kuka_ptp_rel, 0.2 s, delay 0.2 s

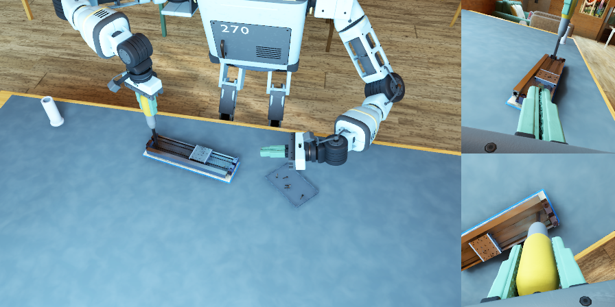R joints 124 57 -102 120 -87 85 88, 426 -259 196, -1 0 -100, -43 -90 0, 34. L joints 46 41 -38 97 -56 53 -83, 463 105 111, 8 -98 -15, -100 -8 1, 2. Torso joints 428. Base. Camera 1236 161 1013, -63 -13 -76, -19 98 -1

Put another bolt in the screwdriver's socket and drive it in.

R: GRIP(0.4)
L: PTP_REL {A1 0.01, A2 0.08, A3 0.01, A4 0.16, A5 -0.01, A6 -0.06, A7 0.13}
L: GRIP(0.0)
